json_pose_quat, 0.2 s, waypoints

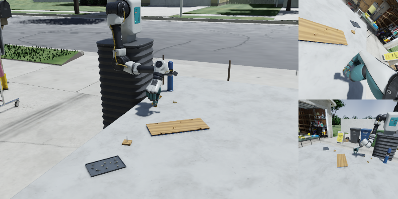R 375 -390 60, 0 -1 -100, -4 -100 1, 0, tips 16 43 122, 17 54 123, 7 45 63, -10 43 56, -22 42 51. Base. Camera 1023 -1856 692, -40 85 -35, 91 42 -1
{"arm": {"position": [0.375, -0.390, 0.060], "rotation": [0.003, 1.000, -0.022, 0.002], "gripper": 0.000, "thumb": [0.016, 0.043, 0.122], "index": [0.017, 0.054, 0.123], "middle": [0.007, 0.045, 0.063], "ring": [-0.010, 0.043, 0.056], "little": [-0.022, 0.042, 0.051]}, "base": [0.000, 0.000, 0.000]}

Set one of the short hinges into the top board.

{"arm": {"position": [0.390, -0.422, 0.061], "rotation": [0.014, 0.999, 0.048, 0.009], "thumb": [0.017, 0.047, 0.121], "index": [0.018, 0.048, 0.121], "ring": [-0.010, 0.043, 0.055], "little": [-0.021, 0.042, 0.051]}}
